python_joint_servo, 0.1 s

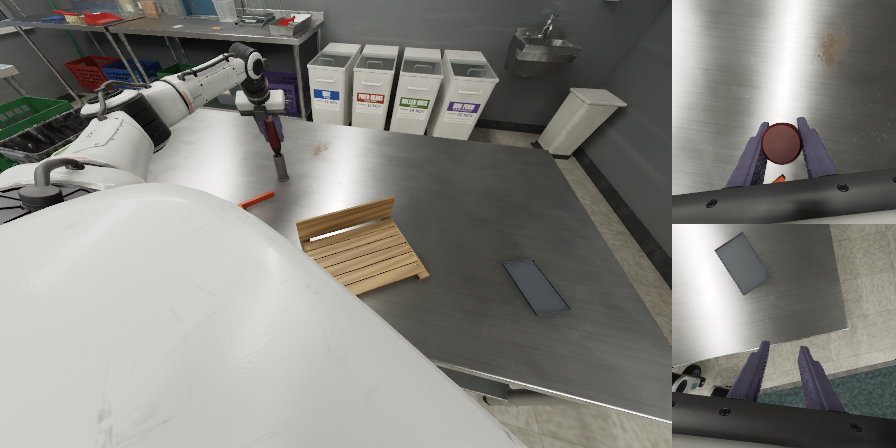R joints 92 62 -80 99 87 -91 27, 512 -329 256, 21 4 -98, 17 -99 0, 40. L joints 63 73 -56 59 69 -74 31, 497 703 169, 25 25 -93, 72 -69 1, 37. Torso joints 375. Base. Head 44 51. Camera 125 53 579, 46 44 -78, 69 -72 0
right.servo_j([1.600, 1.074, -1.392, 1.730, 1.523, -1.582, 0.480])
right.gripper.move(0.040)
left.servo_j([1.097, 1.275, -0.981, 1.029, 1.210, -1.297, 0.535])
left.gripper.move(0.037)
torso.move(0.375)
base.move(0.000, 0.000, 0.000)
head.move(0.764, 0.888)

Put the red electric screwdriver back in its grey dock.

right.servo_j([1.600, 1.072, -1.393, 1.729, 1.522, -1.582, 0.481])
left.servo_j([1.076, 1.269, -0.983, 1.019, 1.214, -1.273, 0.534])
left.gripper.move(0.020)
base.move(0.000, 0.000, 0.001)
